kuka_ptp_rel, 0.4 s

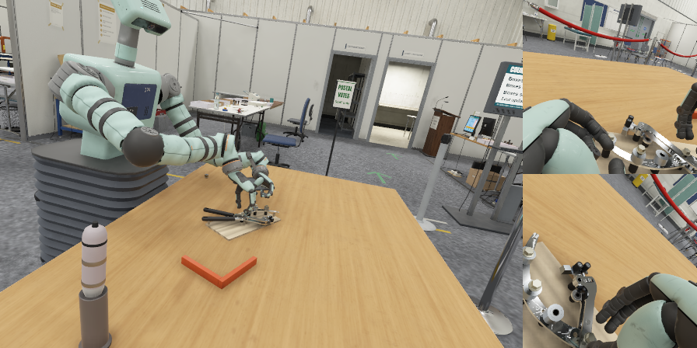R joints 72 38 -69 98 70 -112 135, 553 -102 59, -1 0 -100, 91 -41 0, 18, tips 12 24 104, 20 55 106, 5 54 106. L joints 38 12 -9 76 87 -67 31, 573 18 55, -22 -84 -50, -97 26 0, 5, tips 15 -27 90, 15 -52 92, 5 -36 62. Torso joints 205. Base. Camera 739 -945 449, -16 94 -30, 97 21 14

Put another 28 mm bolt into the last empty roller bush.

R: PTP_REL {A1 0.53, A2 1.84, A3 1.03, A4 3.27, A5 0.11, A6 1.62, A7 -3.79}
R: GRIP(19.7)
R: SET_middle({middle_x 0.0, middle_y 1.0, middle_z -0.3})
L: PTP_REL {A1 -2.99, A2 7.29, A3 -1.53, A4 11.77, A5 -6.79, A6 -4.18, A7 10.32}
L: GRIP(4.2)
